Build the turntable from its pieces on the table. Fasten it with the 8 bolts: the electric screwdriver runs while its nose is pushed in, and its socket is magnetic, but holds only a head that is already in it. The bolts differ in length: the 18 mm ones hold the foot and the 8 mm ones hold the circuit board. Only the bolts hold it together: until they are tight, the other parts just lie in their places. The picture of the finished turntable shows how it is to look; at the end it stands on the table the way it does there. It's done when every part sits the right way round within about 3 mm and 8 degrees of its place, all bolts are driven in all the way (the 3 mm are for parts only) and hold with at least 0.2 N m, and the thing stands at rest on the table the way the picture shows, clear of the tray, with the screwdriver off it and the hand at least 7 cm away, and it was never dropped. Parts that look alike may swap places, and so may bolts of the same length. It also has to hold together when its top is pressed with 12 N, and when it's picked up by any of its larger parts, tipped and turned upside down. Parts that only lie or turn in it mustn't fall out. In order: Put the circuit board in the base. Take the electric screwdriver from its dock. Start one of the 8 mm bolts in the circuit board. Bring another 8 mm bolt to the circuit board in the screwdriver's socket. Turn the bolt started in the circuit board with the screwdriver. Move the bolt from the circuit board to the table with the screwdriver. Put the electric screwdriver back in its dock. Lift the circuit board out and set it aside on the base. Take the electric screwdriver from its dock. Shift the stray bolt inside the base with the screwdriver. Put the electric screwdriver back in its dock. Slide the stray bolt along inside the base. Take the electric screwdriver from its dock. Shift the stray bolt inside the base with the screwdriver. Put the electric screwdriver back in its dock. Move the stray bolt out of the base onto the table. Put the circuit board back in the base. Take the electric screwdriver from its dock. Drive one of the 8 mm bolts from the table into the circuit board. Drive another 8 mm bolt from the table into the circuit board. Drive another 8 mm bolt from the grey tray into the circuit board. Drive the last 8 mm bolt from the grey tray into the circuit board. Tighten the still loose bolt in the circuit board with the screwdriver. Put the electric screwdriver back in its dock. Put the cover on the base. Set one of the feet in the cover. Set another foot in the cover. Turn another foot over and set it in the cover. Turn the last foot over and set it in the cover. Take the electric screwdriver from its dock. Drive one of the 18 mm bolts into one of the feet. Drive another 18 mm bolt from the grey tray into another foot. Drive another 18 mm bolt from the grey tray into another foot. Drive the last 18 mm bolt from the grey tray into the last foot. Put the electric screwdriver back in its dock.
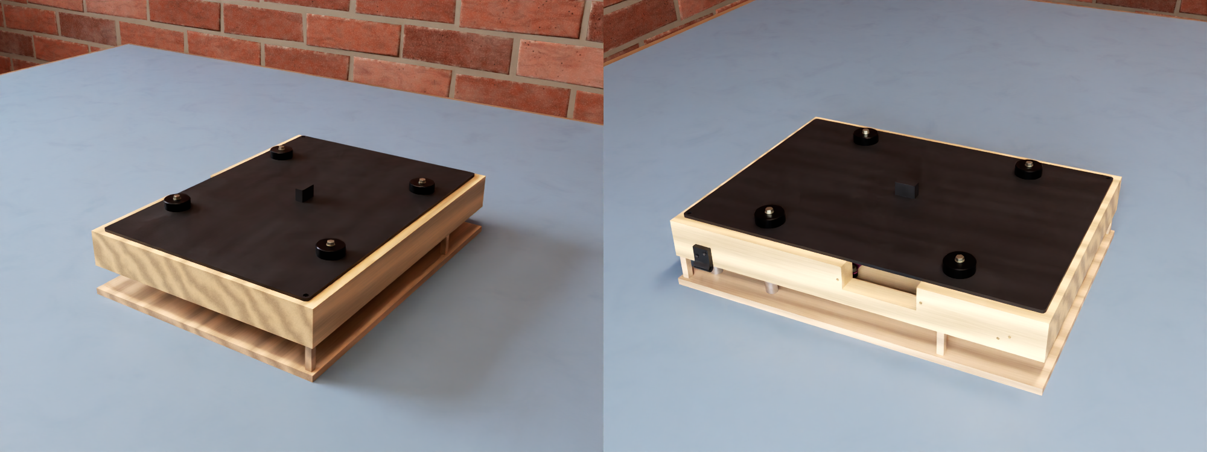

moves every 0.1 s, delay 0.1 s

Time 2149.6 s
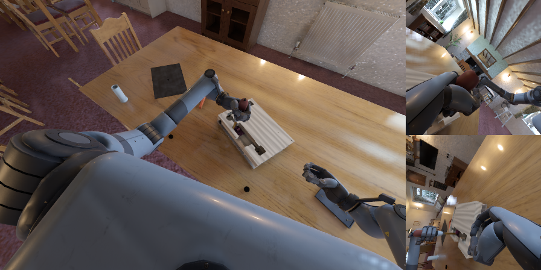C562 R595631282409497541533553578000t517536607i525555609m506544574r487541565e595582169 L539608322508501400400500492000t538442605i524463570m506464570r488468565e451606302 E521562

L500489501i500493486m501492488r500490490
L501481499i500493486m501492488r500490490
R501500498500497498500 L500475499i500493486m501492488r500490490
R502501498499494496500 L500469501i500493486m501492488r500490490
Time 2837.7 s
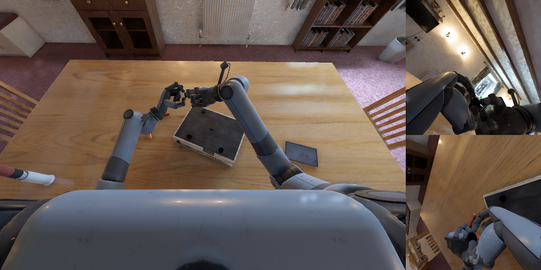C562 R481610355400500500500594534008t517528607i525562609m506544571r487540563e568613268 L480609357599494513515534407009t517473607i525439609m506456571r487459563e422617241 E500562

hold
hold
hold
hold
hold
hold
hold
Li500502499
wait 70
Ri500499500
Rt500499500i500501500
Rt500498500i500502500
Rt500497500i500503500
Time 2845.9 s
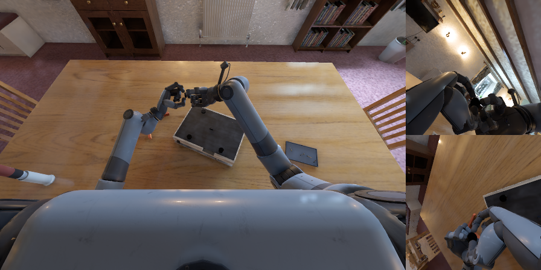C562 R481610355400500501500594534009t517528607i525563609m506544571r487540563e568613268 L480609357599494513515534407009t517473607i525439609m506456571r487459563e422617241 E500562

Rt500495500i501506500m500500501r500500501
Ri501506500m500500502r500500502
Rm500500503r500500503
hold
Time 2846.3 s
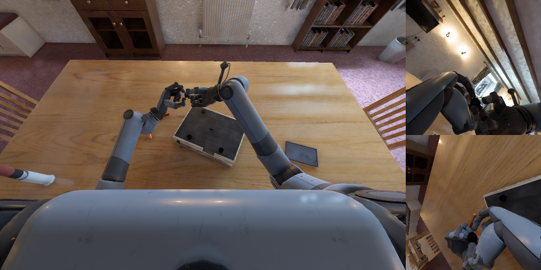C562 R481610355400500500500594534018t517523607i526569609m506544573r487540566e568613268 L480609357599494513515534407009t517473607i525439609m506456571r487459563e422617241 E500562

Ri500501500m500500502
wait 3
R503500500
R507500500
R513500499
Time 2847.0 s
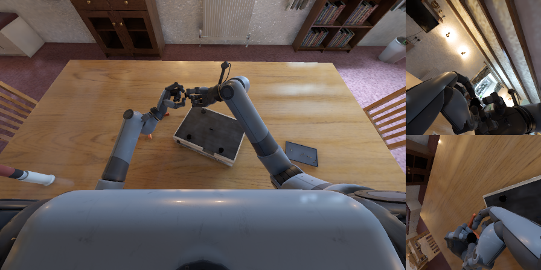C562 R482610355400500500500594534018t517523607i526570609m506544575r487540566e569613267 L480609357599494513515534407009t517473607i525439609m506456571r487459563e422617241 E500562

R519499499
R525499500
R526499501
R521499501
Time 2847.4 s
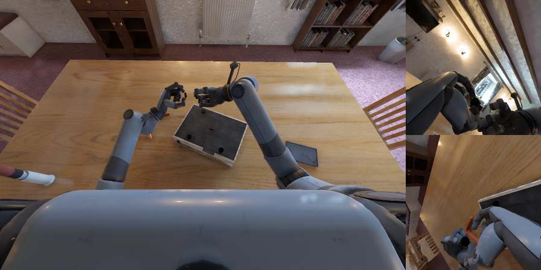C562 R492609355400500501500594534018t517523607i526570609m506544575r487540566e573613265 L480609357599494513515534407009t517473607i525439609m506456571r487459563e422617241 E500562

R515500501
hold
hold
R500500500
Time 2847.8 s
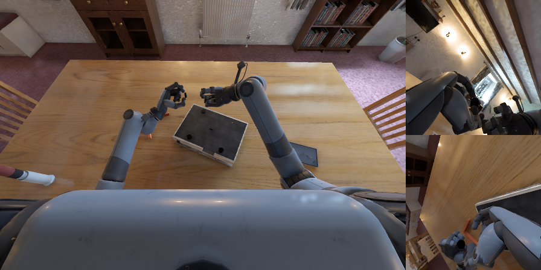C562 R496610356400500500500594534018t517523607i526570609m506544575r487540566e575613264 L480609357599494513515534407009t517473607i525439609m506456571r487459563e422617241 E500562

hold
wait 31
R504501501 L503501500500501503500
R510502502 L508503499499502507500
R520504504 L515506497499503513500
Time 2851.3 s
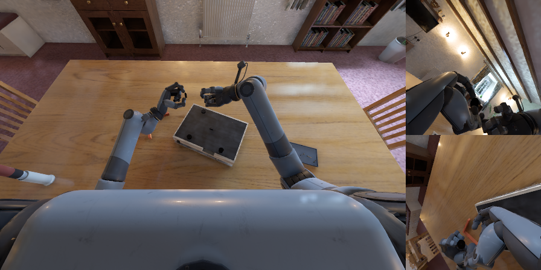C562 R497610356400500500500594534018t517523607i526570609m506544575r487540566e576613264 L481610357599497512513534407009t517473607i525439609m506456571r487459563e420616242 E500562

R531506506 L523509496499505520500
R538507507 L530511495499507525500
R541507507 L534512495500508527500e452464541
R539507506 L531511495501507525500
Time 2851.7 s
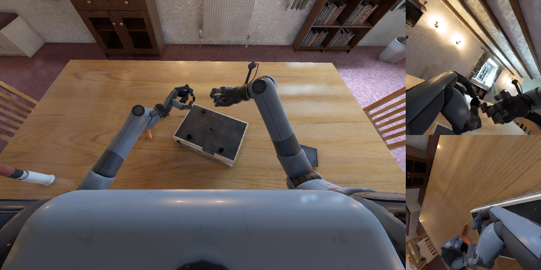C562 R509612358400500501500594534018t517523607i526570609m506544575r487540566e580612263 L491614355597524505497534406009t517473607i525439609m506456571r487459563e408610249 E500562

R536507506 L527509494502507523500
R533506506 L527509494502507523500
R537506506 L530511495503506525500
R543507507 L534514496504507527500
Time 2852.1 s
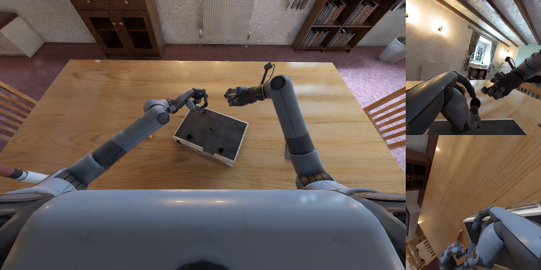C562 R527615361400500501500594534018t517523607i526570609m506544575r487540566e587609262 L505621352579561494471529409009t517473607i525439609m506456571r487459563e406604264 E500562

R545507508 L536514496505508528500
R546507508 L537513495507508529500t500499500i500502499
R545508507 L536513493508508529500
R546507506 L536514491508508528500
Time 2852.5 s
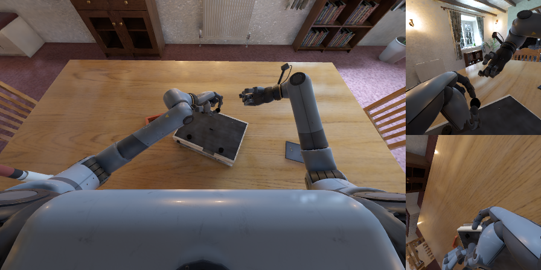C562 R547619364400500501500594534018t517523607i526570609m506544575r487540566e592605264 L521628349545589493450519416009t517473608i525440609m506456571r487459563e420605277 E500562

R545508507 L534514492508508526500
R545509508 L532513494508507523500
R544508509 L524511496506505517500
R542507508 L515507496504503510500
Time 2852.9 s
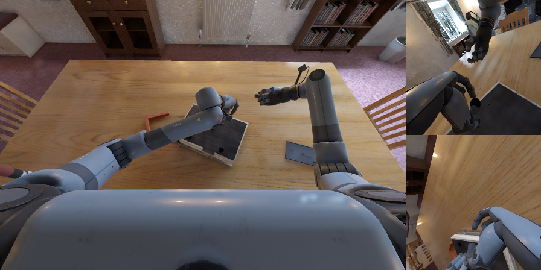C562 R568622368400499500499594534018t517523607i526570609m506544575r487540566e597599270 L534635346509600501436507424009t517473608i525440609m506456571r487459563e435601288 E500562

R539506507 L507503498502502505500
R534505506 L502501499
R525505504
R517504502
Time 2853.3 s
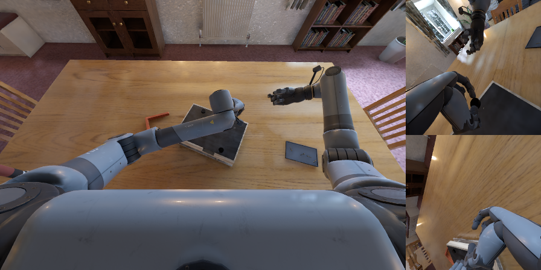C562 R583625371400499500499594534018t517523607i526570609m506544575r487540566e599593276 L537636346502600504433504426009t517473608i525440609m506456571r487459563e437601290 E500562

R509503501
hold
hold
hold
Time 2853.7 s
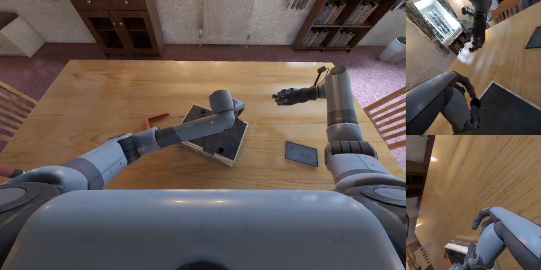C562 R588626371400500500500594534018t517523607i526570609m506544575r487540566e599590279 L537636346502600504433504426009t517473608i525440609m506456571r487459563e437601289 E500562

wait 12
Li500501500
hold
Lt500498499i500502500
hold
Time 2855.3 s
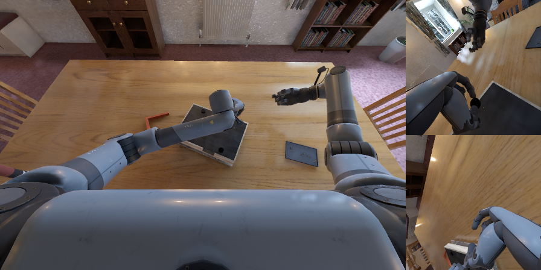C562 R587626371400500501500594534018t517523607i526570609m506544575r487540566e599591279 L537636346502600504433504426008t517472608i525440609m506456571r487459563e437601289 E500562

hold
hold
hold
hold
hold
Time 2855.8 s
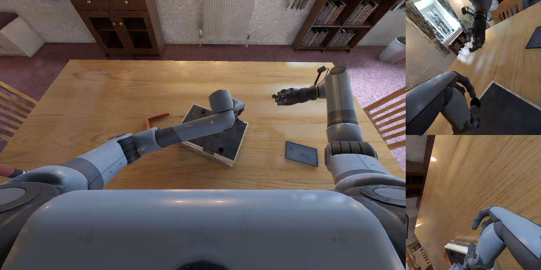C562 R587626371400500501500594534018t517523607i526570609m506544575r487540566e599591279 L537636346502600504433504426008t517472608i525439610m506456571r487459563e437601289 E500562

hold
Li500503498
hold
hold
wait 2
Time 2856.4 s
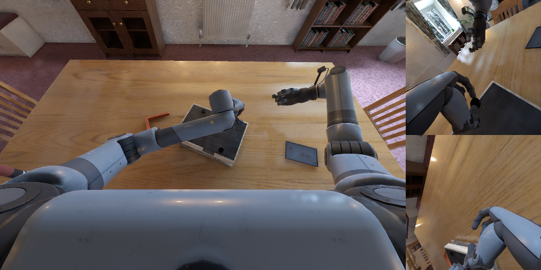C562 R587626371400500501500594534018t517523607i526570609m506544575r487540566e599591279 L537636346502600504433504426008t517472608i525439609m506456571r487459563e437601289 E500562

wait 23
L500504499t501500500
L501508498
L501512498i500502499m500500501r500500501
L500515499t500499499
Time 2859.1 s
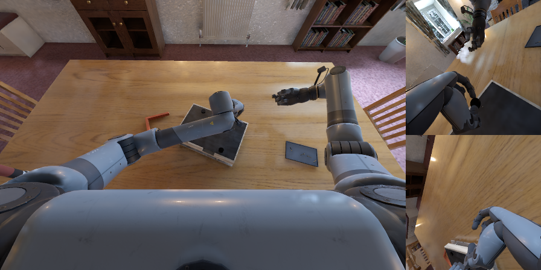C562 R587626371400500501500594534018t517523607i526570609m506544575r487540566e599591279 L537638345502600504433504425008t518472608i525440609m506456571r487459563e437601289 E500562

L500514499
L500509500
L500505500
L500503500m500500501r500500501
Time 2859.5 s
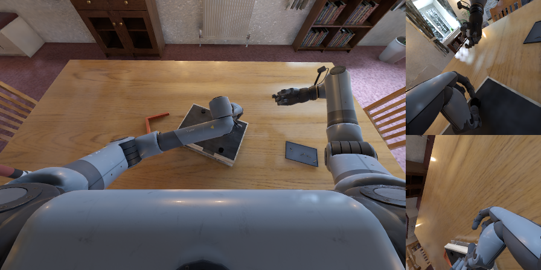C562 R587626371400500501500594534018t517523607i526570609m506544575r487540566e599591279 L537644345502600504433504426008t518472608i525439609m506456572r487459564e438602287 E500562

hold
hold
hold
Li500501500
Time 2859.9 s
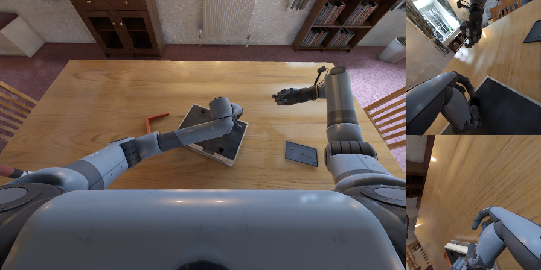C562 R587626371400500501500594534018t517523607i526570609m506544575r487540566e599591279 L537644345502600504433505426008t517472608i525440608m506456573r487459565e438603287 E500562

hold
Li500501500
Li500498500
Lt500503500i500496500m500500501r500500501
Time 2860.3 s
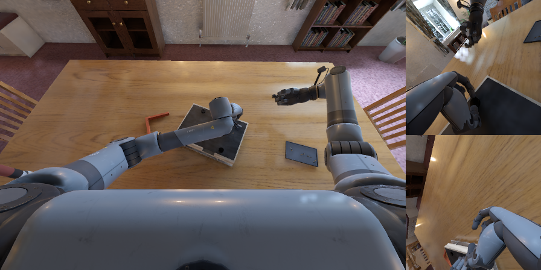C562 R587626372400500501500594534018t517523607i526570609m506544575r487540566e599591279 L537644345502600504433505425008t517472608i525440609m506456573r487459565e438603287 E500562

Lt500505501i501494500
Li501493501m500500501
Lt500502500i501494501m500500501r500500501
Li500497500m500500501
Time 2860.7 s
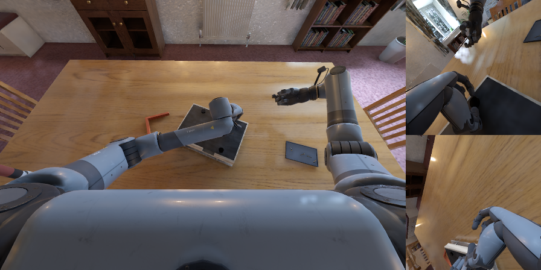C562 R587626371400500501500594534018t517523607i526570609m506544575r487540566e599591279 L537644345502600504433504425016t517476608i526433609m506456574r487459566e438603287 E500562

hold
Lm500500501
hold
L500499500
L500497500e499497503
L501493500
